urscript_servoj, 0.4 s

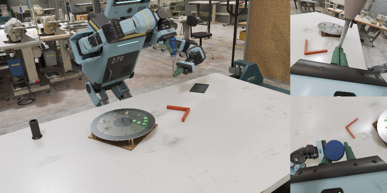R joints 141 6 -84 94 -100 95 -93, 518 50 305, 50 0 -86, 0 -100 0, 34. L joints 92 47 -69 99 -44 45 -71, 518 61 159, -1 -96 -27, -100 1 0, 2. Torso joints 355. Base. Camera 1489 -1026 645, -69 60 -39, 67 74 -6
servoj([2.4572, 0.0988, -1.4741, 1.6386, -1.7442, 1.6593, -1.6149]) # right
rq_move(176) # right
servoj([1.6017, 0.8135, -1.2120, 1.7320, -0.7618, 0.7793, -1.2358]) # left
rq_move(251) # left
set_torso([0.355])
set_base([0.000, 0.000, 0.0000])

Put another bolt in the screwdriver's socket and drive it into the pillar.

servoj([2.4564, 0.1003, -1.4737, 1.6343, -1.7420, 1.6604, -1.6204]) # right
rq_move(255) # right
servoj([1.6002, 0.8139, -1.2091, 1.7330, -0.7588, 0.7784, -1.2376]) # left
rq_move(255) # left
set_base([0.000, 0.000, 0.0001])
